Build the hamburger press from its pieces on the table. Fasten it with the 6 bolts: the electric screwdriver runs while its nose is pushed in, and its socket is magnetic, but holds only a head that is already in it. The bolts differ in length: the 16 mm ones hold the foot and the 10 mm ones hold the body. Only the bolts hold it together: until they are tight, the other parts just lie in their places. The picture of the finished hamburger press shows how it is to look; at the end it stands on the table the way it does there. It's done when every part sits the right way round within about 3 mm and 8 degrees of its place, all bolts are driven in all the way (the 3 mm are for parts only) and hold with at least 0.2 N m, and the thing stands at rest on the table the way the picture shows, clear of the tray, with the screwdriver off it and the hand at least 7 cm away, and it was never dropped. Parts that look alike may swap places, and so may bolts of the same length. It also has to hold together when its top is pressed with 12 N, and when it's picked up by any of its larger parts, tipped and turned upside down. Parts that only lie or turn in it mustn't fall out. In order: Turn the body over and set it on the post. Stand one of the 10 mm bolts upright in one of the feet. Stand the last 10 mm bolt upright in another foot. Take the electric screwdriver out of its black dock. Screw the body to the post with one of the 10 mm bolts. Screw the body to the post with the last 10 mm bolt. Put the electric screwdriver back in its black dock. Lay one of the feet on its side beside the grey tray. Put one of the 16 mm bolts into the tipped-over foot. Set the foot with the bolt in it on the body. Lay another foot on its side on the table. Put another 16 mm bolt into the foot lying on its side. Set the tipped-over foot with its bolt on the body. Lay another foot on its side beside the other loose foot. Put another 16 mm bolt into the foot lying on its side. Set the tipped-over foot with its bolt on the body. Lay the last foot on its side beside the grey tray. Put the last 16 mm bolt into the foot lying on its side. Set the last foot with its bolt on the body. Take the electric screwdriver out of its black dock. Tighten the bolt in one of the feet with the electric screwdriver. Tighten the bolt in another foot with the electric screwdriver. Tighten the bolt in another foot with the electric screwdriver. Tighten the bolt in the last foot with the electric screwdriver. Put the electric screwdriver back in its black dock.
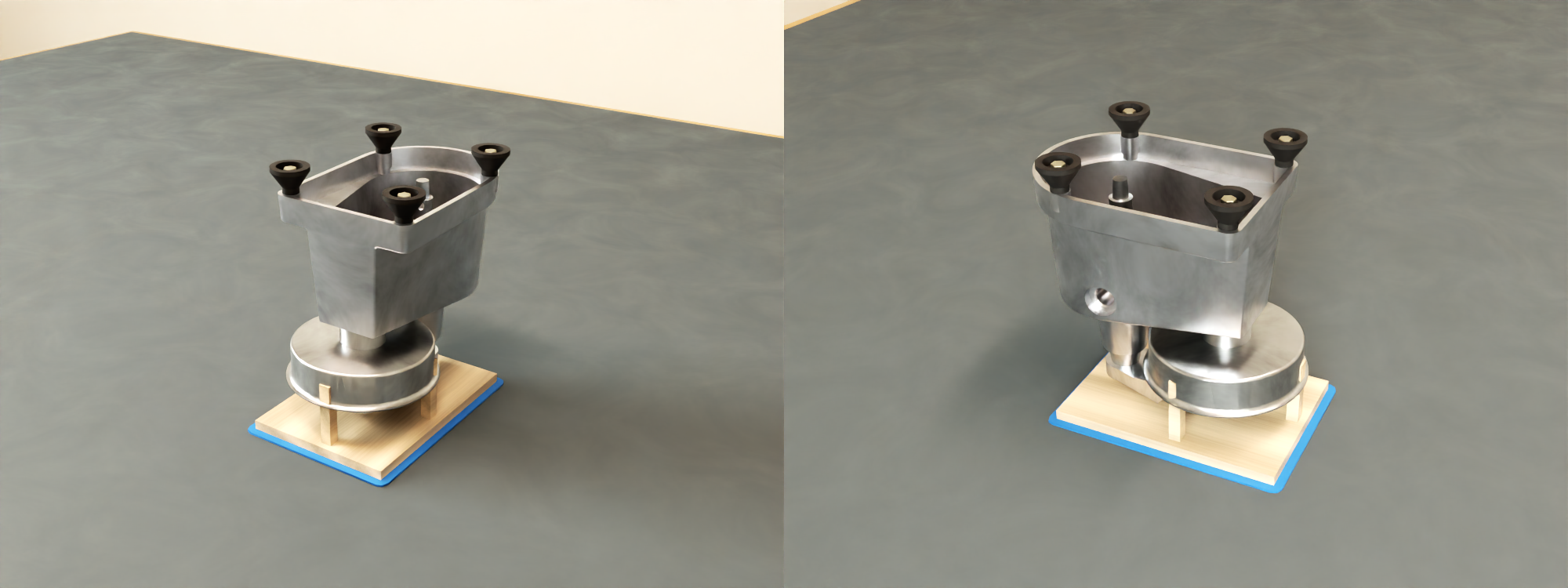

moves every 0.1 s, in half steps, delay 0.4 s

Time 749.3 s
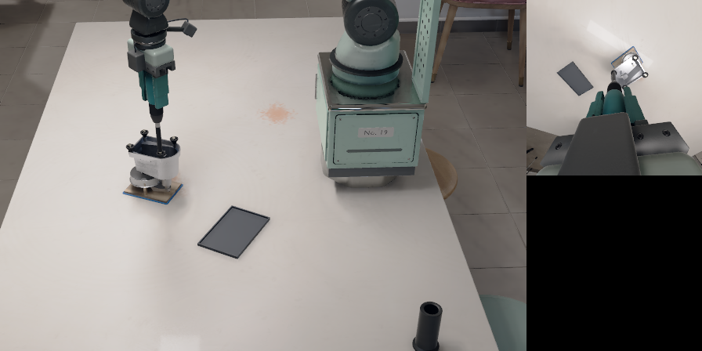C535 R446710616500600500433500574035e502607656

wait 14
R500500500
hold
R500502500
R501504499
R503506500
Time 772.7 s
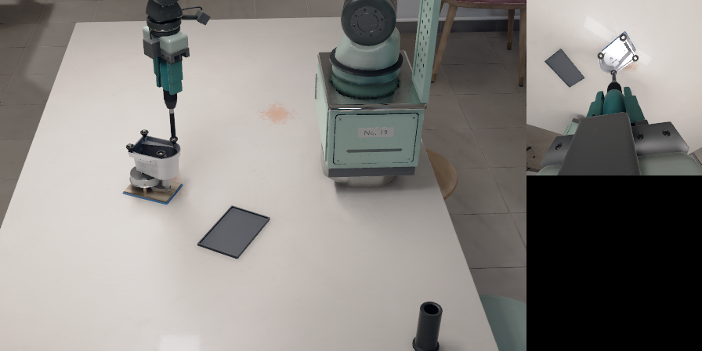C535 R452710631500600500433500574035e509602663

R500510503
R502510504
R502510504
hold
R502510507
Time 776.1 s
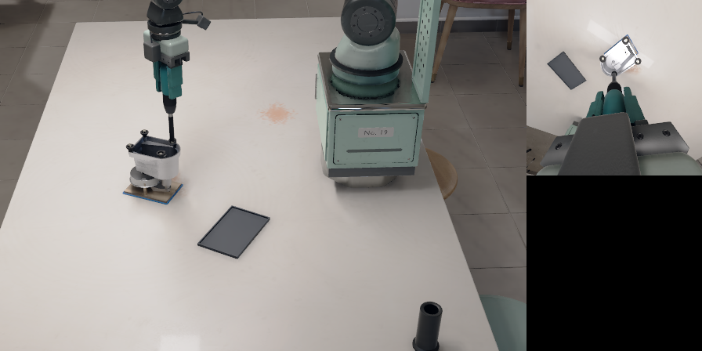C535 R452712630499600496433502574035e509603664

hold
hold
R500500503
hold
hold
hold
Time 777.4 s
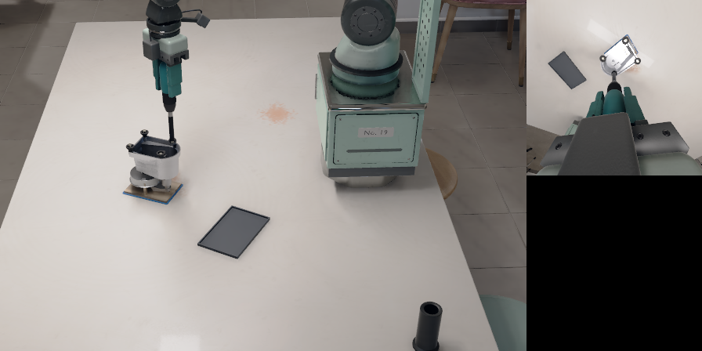C535 R452711630499600496433502574035e509603663

R500502503
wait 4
R501504501
hold
hold
R500504503
hold
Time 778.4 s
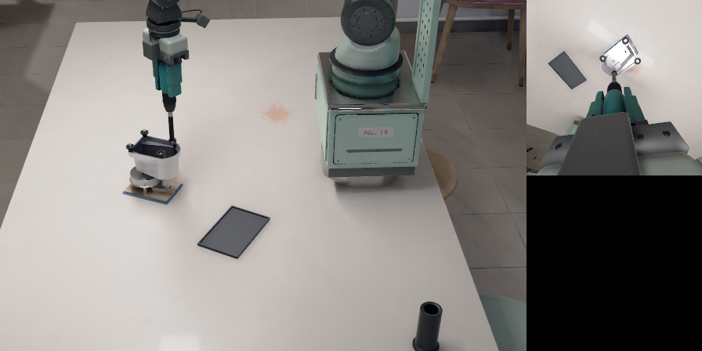C535 R452711630499600496433502574035e509603664

hold
hold
R500506503
hold
R502506504
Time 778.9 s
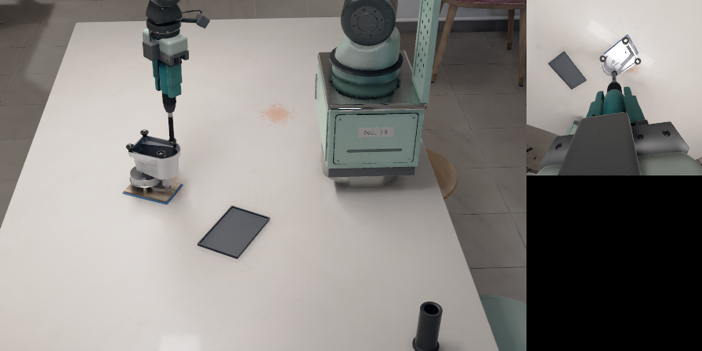C535 R452712630499600496433502574035e508603664

hold
hold
R502506504
hold
hold
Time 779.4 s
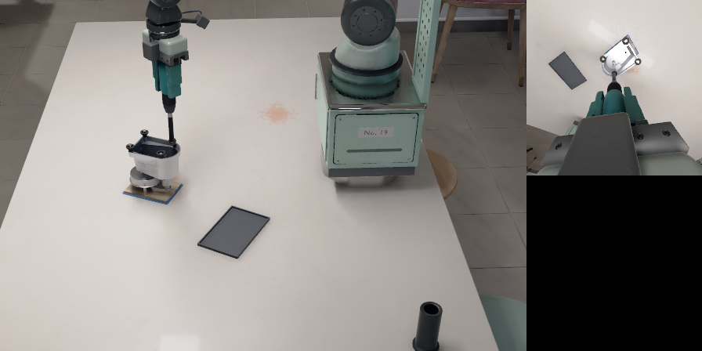C535 R452712630499600495433503574035e508603664

R503506503
hold
hold
R502508504
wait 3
R502508504
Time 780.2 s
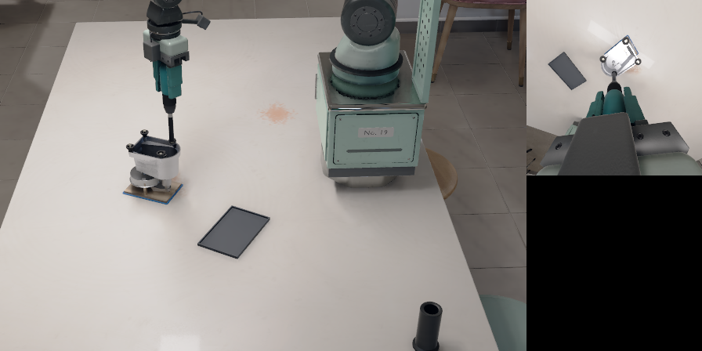C535 R452712629499600496433502574035e508603664

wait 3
R502508504
hold
R503510503
hold
hold
R502510504
hold
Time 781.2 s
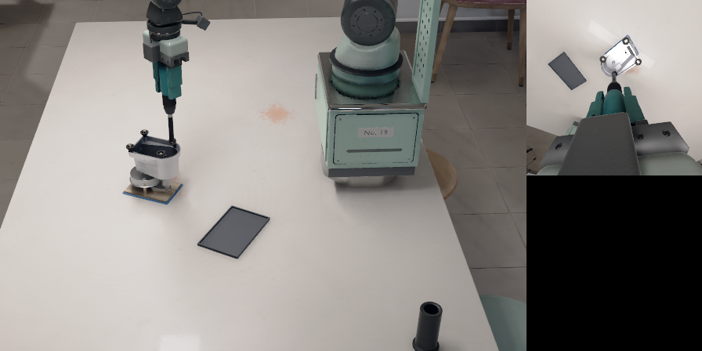C535 R452712630499600495433503574035e508603664

hold
hold
R503510506
hold
hold
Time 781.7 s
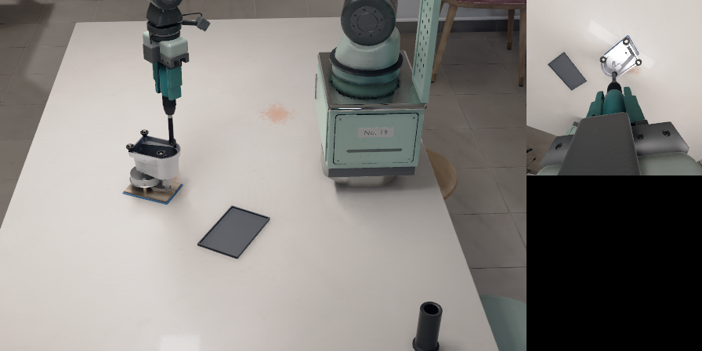C535 R452713629499600495433503574035e508603664

R502512504
hold
hold
R503512506
hold
R503514506
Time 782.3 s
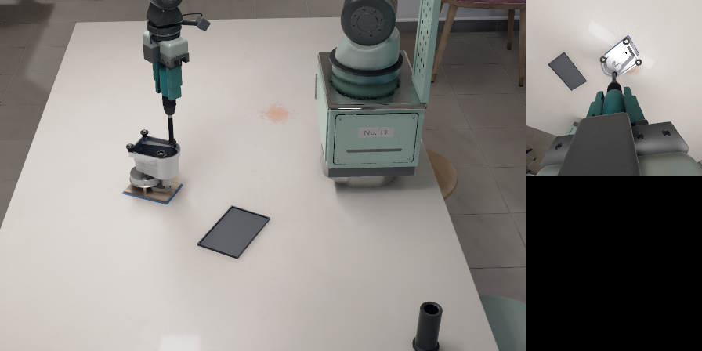C535 R452713629499600495433503574035e508603664

hold
hold
R500498500500500500500
R500498503503500500500
R501502501
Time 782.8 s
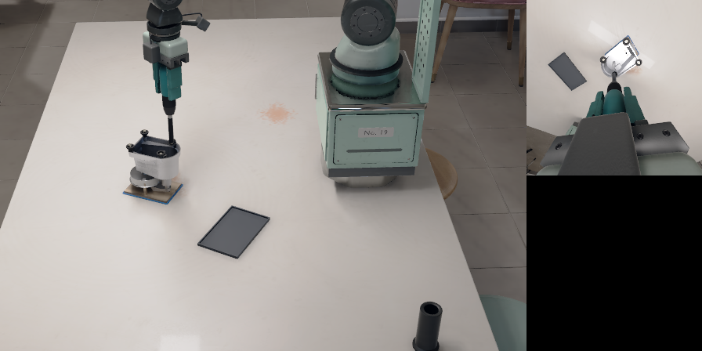C535 R452713629499600495433503574035e508603664

hold
hold
hold
hold
R502502504506500497500
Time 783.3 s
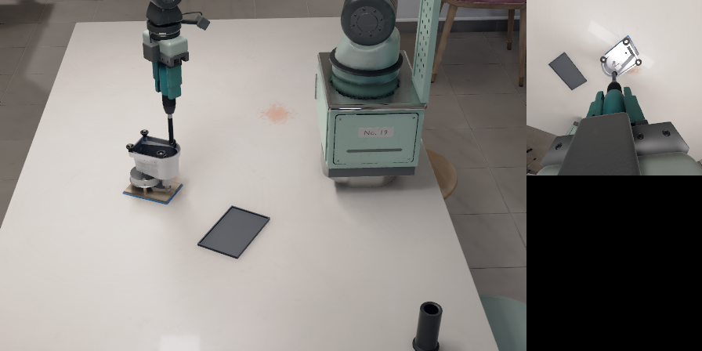C535 R452712629499600495433503574035e508603664

hold
hold
R503504506
hold
hold
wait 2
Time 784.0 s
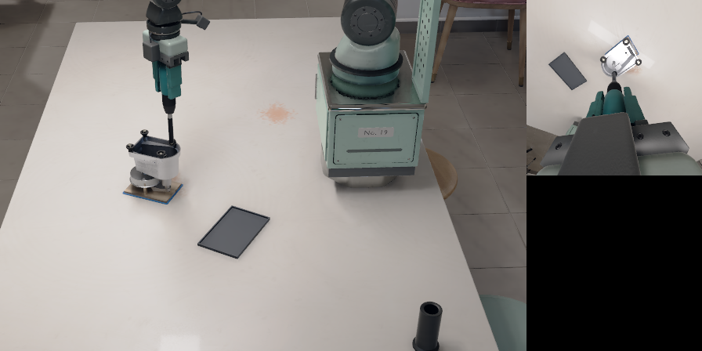C535 R452712629499600495433503574035e508603664

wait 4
R502506504
hold
hold
R503506506
hold
hold
hold
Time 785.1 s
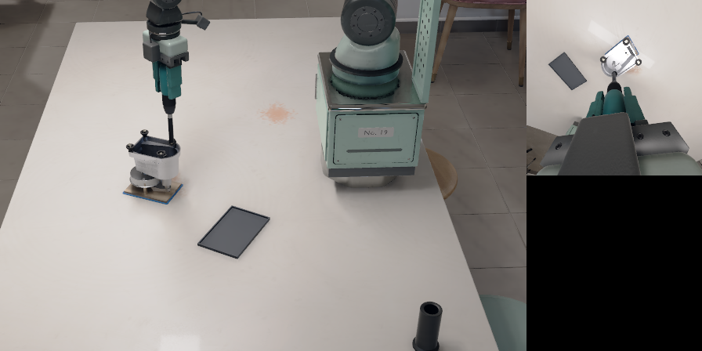C535 R452712629499600495433503574035e508603664

hold
hold
R502508504
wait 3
R503508506
hold
hold
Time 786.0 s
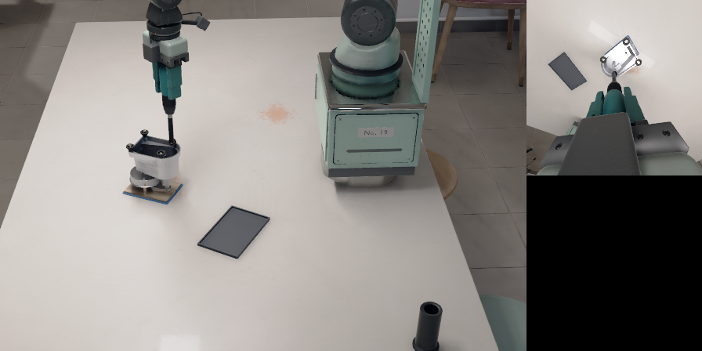C535 R452713629499600495433503574035e508603664

hold
hold
R502508504
hold
R503510506
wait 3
R503510506
hold
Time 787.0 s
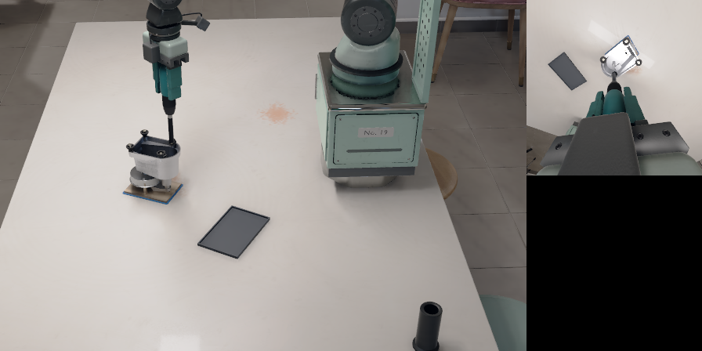C535 R452713629499600495433503574035e508603664

hold
R503512506
hold
hold
hold
hold
R503514506
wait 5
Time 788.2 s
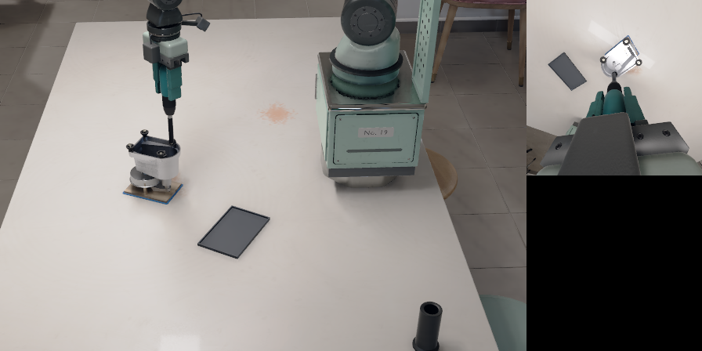C535 R452713629499600495433503574035e508604664

hold
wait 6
R503514506
hold
hold
hold
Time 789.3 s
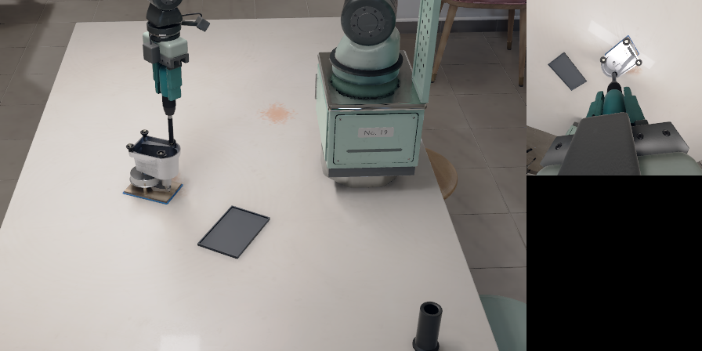C535 R452713629499600495433503574035e508604664

hold
R503512506
R503510506
R503508506
R503506506
hold
R503504506
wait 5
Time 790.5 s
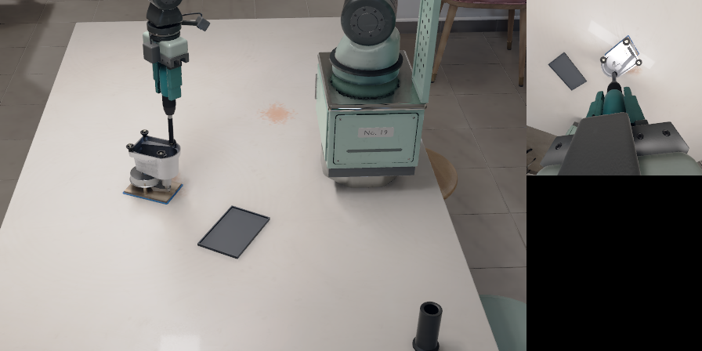C535 R452713629499600495433503574035e508603664

hold
R503508506
R503510506
hold
R502510504
R502512504
R503514506
R503514506
hold
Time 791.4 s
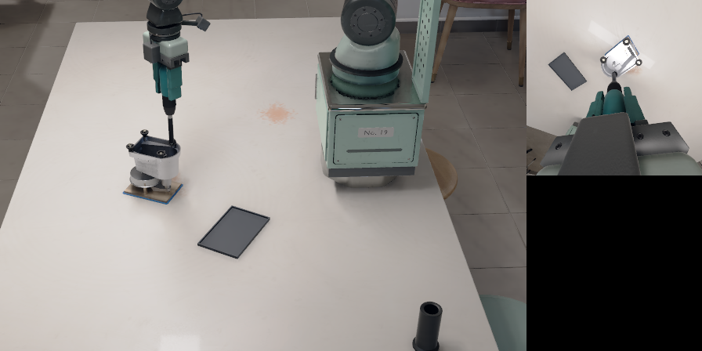C535 R452713629499600495433503574035e508603664

hold
hold
hold
R503514506
hold
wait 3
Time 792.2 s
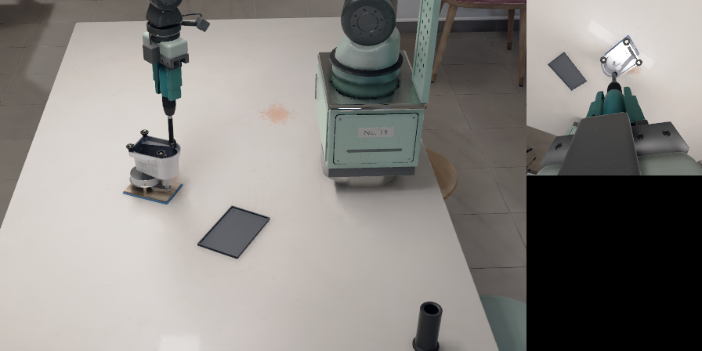C535 R452713629499600495433503574035e508604664

hold
hold
R503514506
hold
hold
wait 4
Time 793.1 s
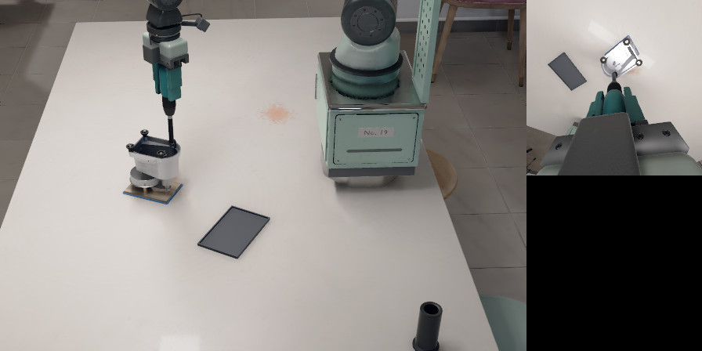C535 R452713629499600495433503574035e508604663

hold
hold
hold
hold
hold
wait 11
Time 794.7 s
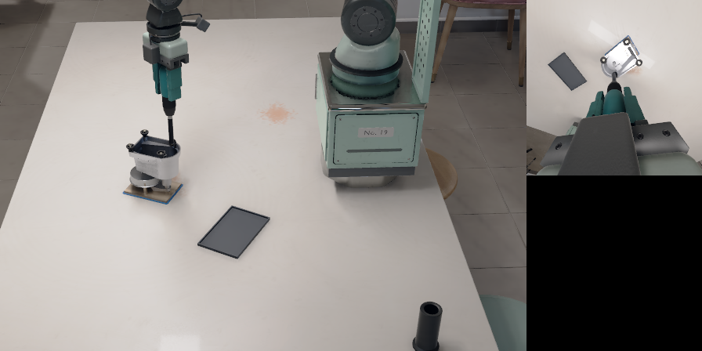C535 R452713629499600495433503574035e507604663

hold
hold
hold
hold
hold
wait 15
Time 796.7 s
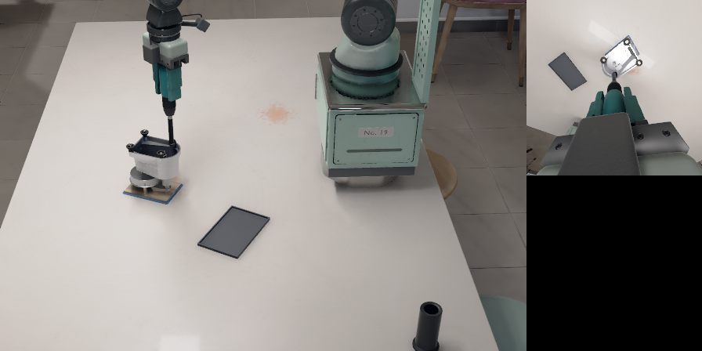C535 R452713629499600495433503574035e507604664

hold
hold
hold
hold
hold
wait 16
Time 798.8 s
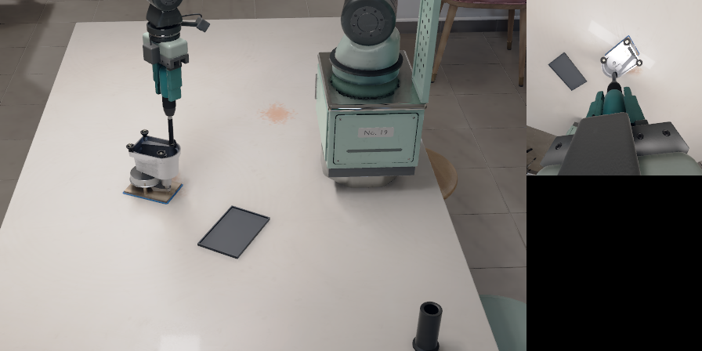C535 R452713629499600495433503574035e507604664

hold
hold
hold
hold
hold
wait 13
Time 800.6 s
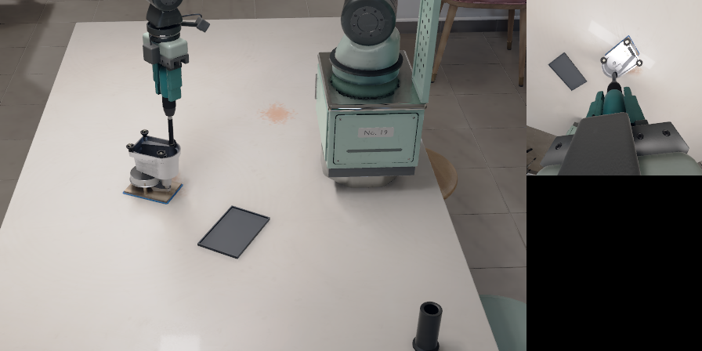C535 R452713629499600495433503574035e507604664

hold
hold
hold
hold
hold
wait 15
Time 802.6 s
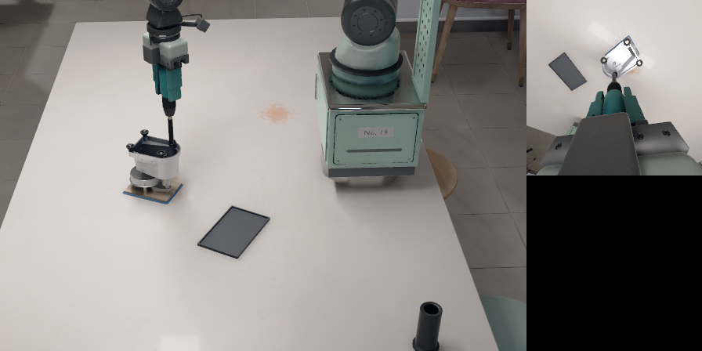C535 R452713629499600495433503574035e507604664

hold
hold
hold
hold
hold
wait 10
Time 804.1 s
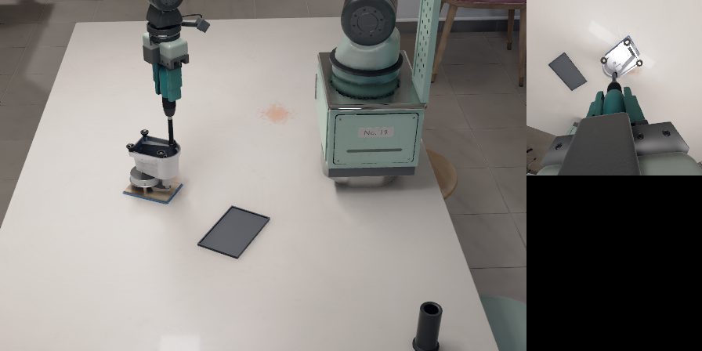C535 R452713629499600495433503574035e507604664

hold
hold
R502512504
hold
hold
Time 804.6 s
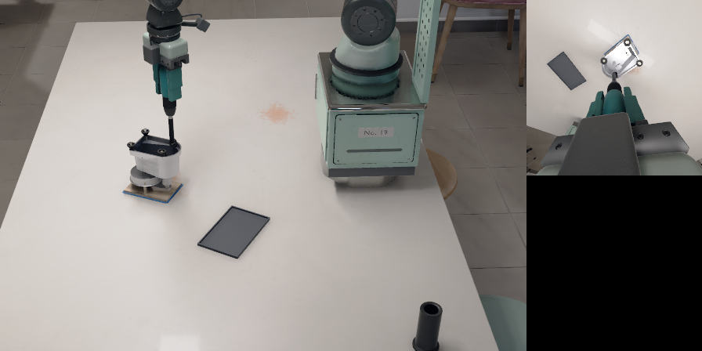C535 R452714629499600496433502574035e507604663

hold
hold
hold
hold
hold
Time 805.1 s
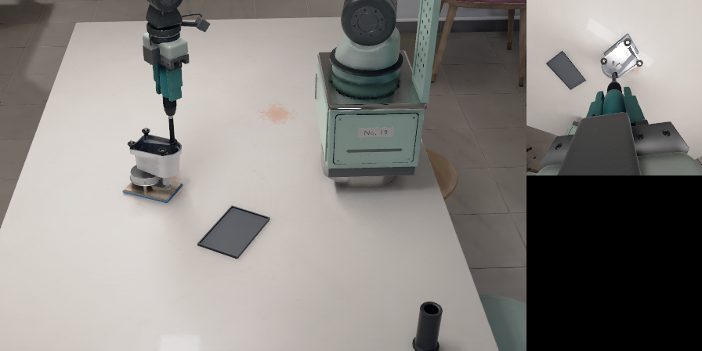C535 R452714630500600497433502574035e507604663

hold
hold
hold
hold
hold
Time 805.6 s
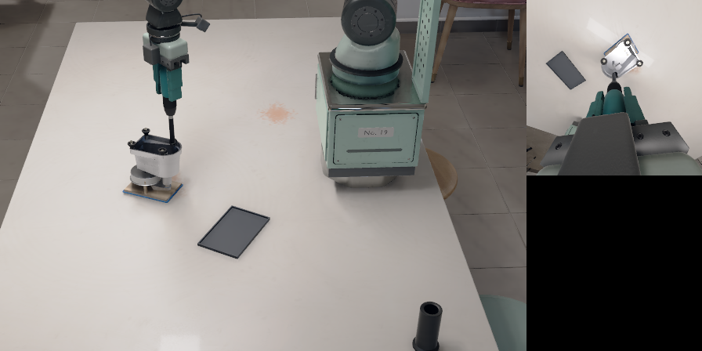C535 R452714630500600497433502574035e507604663

R500510503
hold
R500508503
hold
R501506501
hold
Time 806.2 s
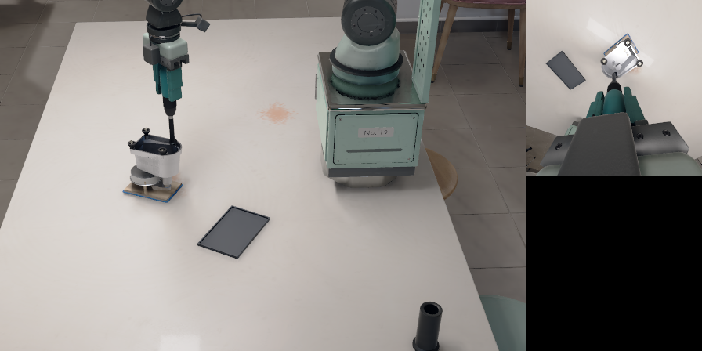C535 R452714630500600497433502574035e507604663

R501506501
hold
R500504503
hold
R500504500
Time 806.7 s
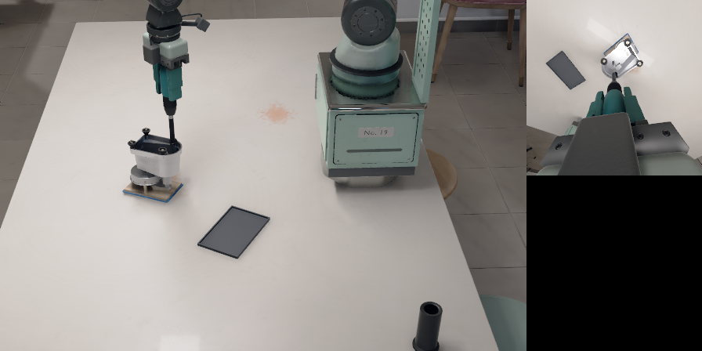C535 R452713630500600497433502574035e507604663

hold
R500504500
hold
hold
hold
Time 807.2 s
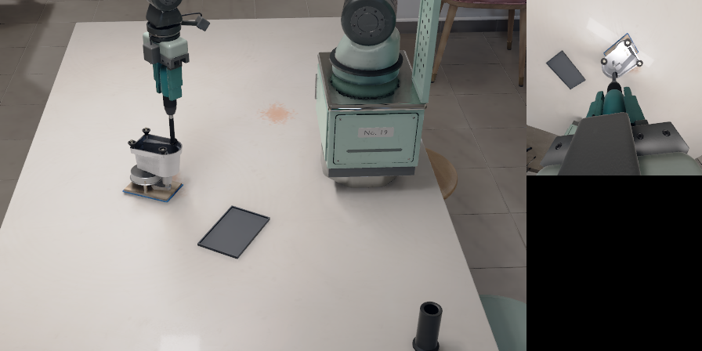C535 R452713630500600497433502574035e507604663

hold
hold
hold
hold
hold
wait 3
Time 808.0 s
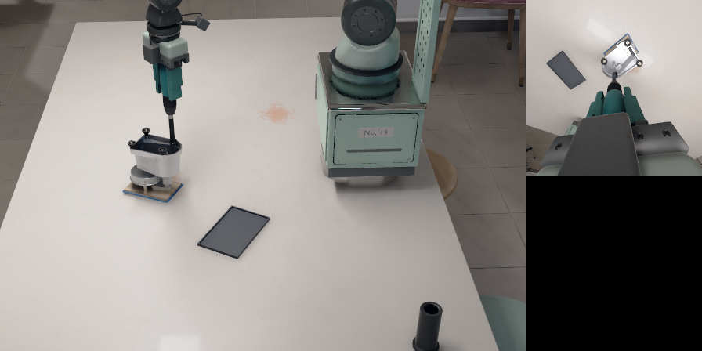C535 R452713630500600497433502574035e508604663

hold
hold
hold
hold
hold
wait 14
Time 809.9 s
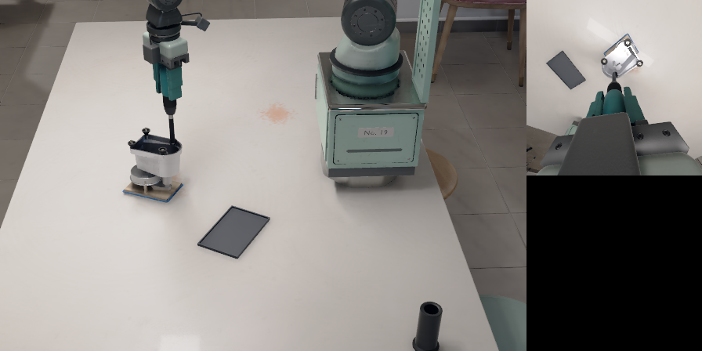C535 R452713630500600497433502574035e508604663

hold
hold
hold
hold
hold
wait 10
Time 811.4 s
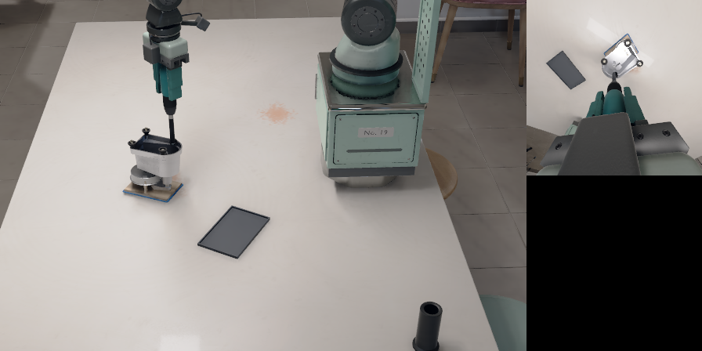C535 R452713630500600497433502574035e507604663

hold
hold
hold
hold
hold
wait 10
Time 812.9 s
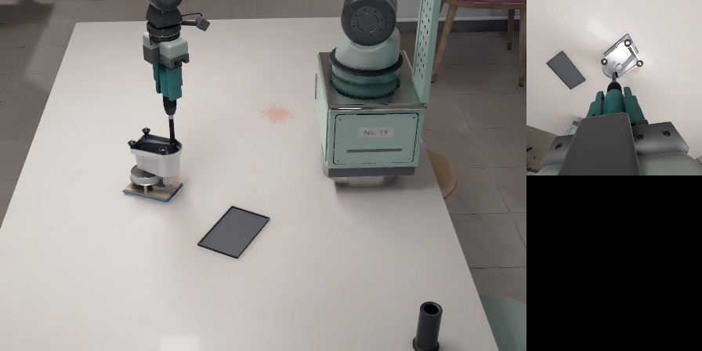C535 R452713630500600497433502574035e507604663

hold
hold
hold
hold
hold
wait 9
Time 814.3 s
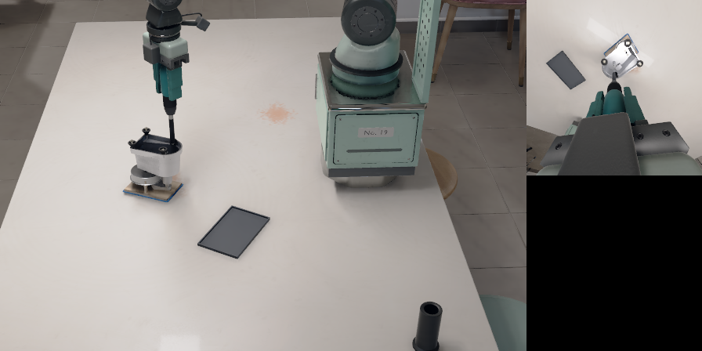C535 R452713630500600497433502574035e507604663

hold
hold
hold
hold
hold
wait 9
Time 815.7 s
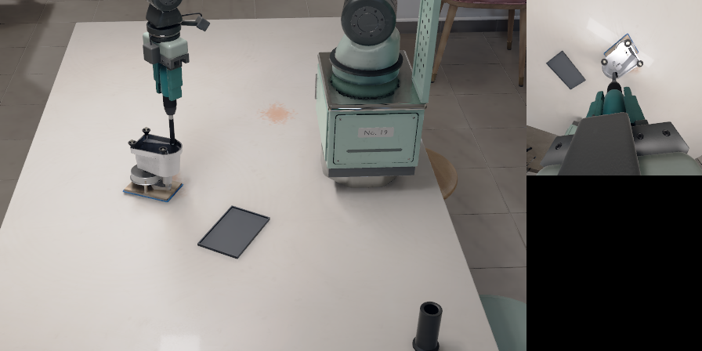C535 R452713630500600497433502574035e507604663

hold
hold
hold
hold
hold
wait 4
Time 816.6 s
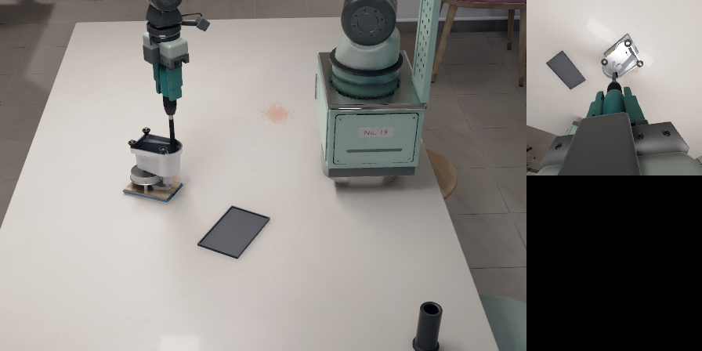C535 R452713630500600497433502574035e507604663

hold
hold
R499502501
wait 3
R500502500
hold
hold
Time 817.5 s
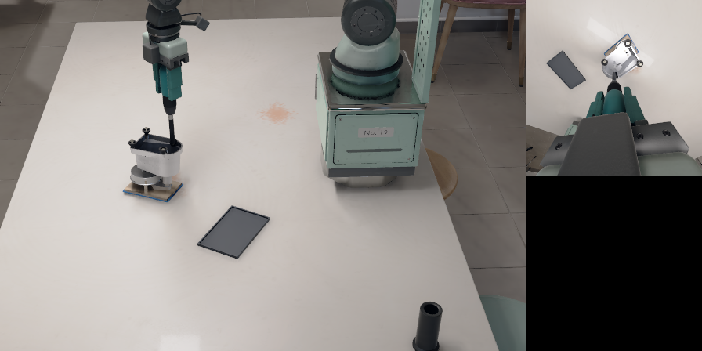C535 R452713630500600497433502574035e507604663

R500500503
hold
hold
R500500500
hold
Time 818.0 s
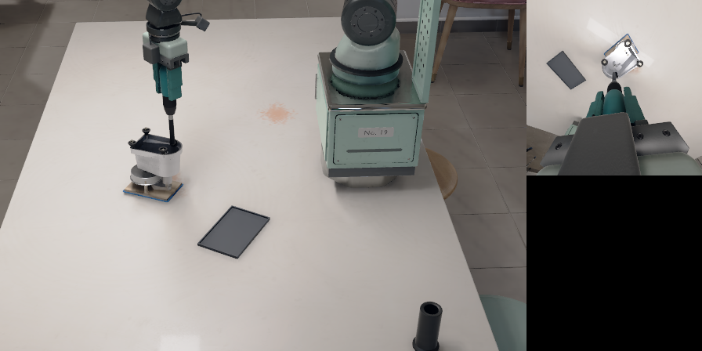C535 R452713629500600497433502574035e507604663

hold
R500498500
hold
R499498501
R500498503
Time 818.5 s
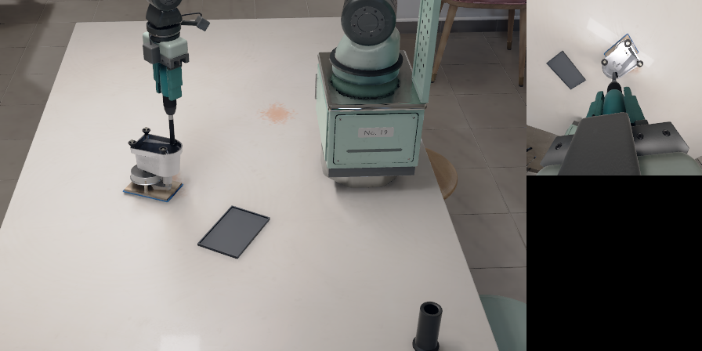C535 R452713630500600497433502574035e508604663

R500496503
hold
hold
hold
hold
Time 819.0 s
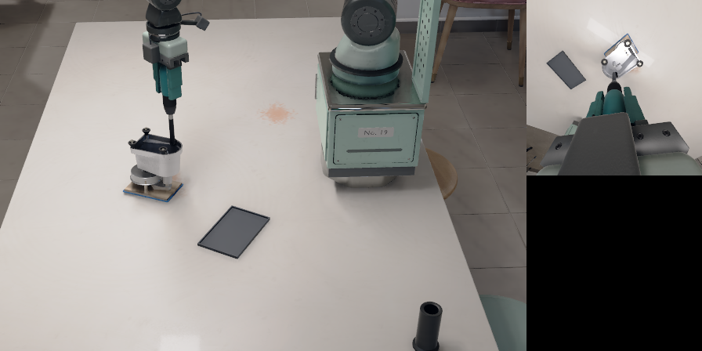C535 R452713630500600497433502574035e508604663

hold
hold
hold
hold
hold
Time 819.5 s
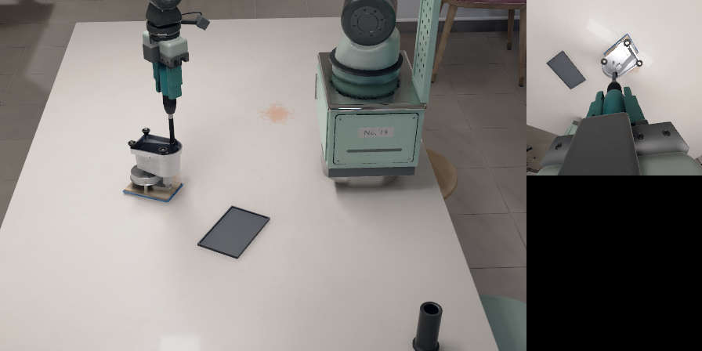C535 R452713630500600497433502574035e508603663

hold
hold
hold
hold
hold
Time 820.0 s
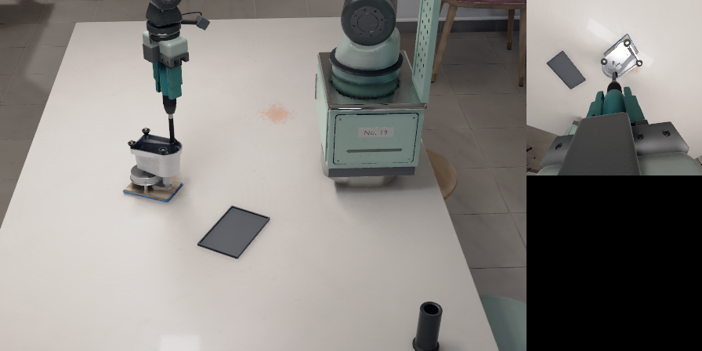C535 R452713630500600497433502574035e508603663

hold
hold
hold
hold
hold
hold
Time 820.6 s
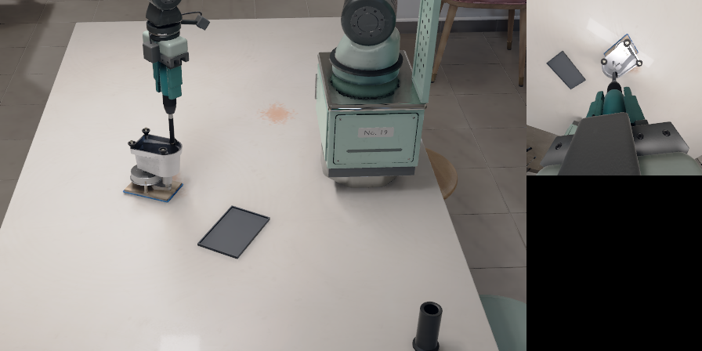C535 R452713630499600497433502574035e508603663

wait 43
R500498500
hold
hold
R501498501
hold
hold
R500498500
